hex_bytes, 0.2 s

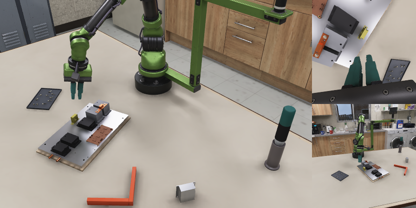R -303 652 951, -20 98 -2, -94 -20 -28, 13. Camera 757, 0 59 81, 100 0 0

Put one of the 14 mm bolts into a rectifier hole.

72389882473681B65FDC2
